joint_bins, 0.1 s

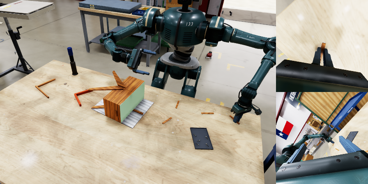R joints 53 52 -58 105 -28 45 -41, 442 -56 339, 0 100 0, 77 0 -64, 110. L joints 89 85 -129 101 -99 50 67, 315 476 13, 0 0 -100, 73 -68 0, 10. Torso joints 414. Base. Camera 1321 270 860, -72 -33 -61, -42 91 1

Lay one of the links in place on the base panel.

128 128 128 128 128 128 128 162 129 130 129 129 128 130 128 1 128 128 128 128
